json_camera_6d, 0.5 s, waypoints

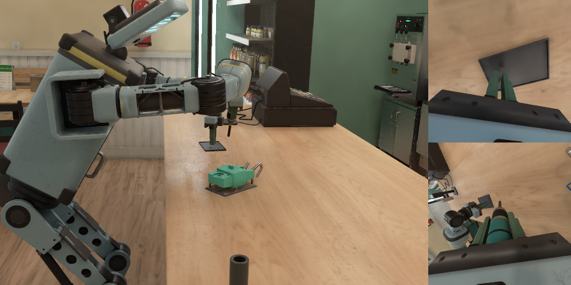R 70 -116 1786, -5 58 81, 6 81 -58, 36. L -6 -4 2136, -2 97 26, 30 -24 92, 8. Base. Camera 578, 2 -97 -26
{"right": {"position": [0.070, -0.116, 1.786], "rotation": [0.997, -0.019, 0.070, 0.056, 0.815, -0.577], "gripper": 0.036}, "left": {"position": [-0.006, -0.004, 2.136], "rotation": [-0.954, -0.098, 0.285, 0.301, -0.240, 0.923], "gripper": 0.008}, "base": [0.000, 0.000, 0.000]}

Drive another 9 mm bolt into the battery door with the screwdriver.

{"right": {"position": [0.070, -0.117, 1.785], "rotation": [0.997, -0.019, 0.070, 0.056, 0.816, -0.575], "gripper": 0.000}, "left": {"position": [-0.007, 0.004, 2.139], "rotation": [-0.962, -0.090, 0.257, 0.271, -0.244, 0.931], "gripper": 0.009}, "base": [0.000, 0.000, 0.000]}
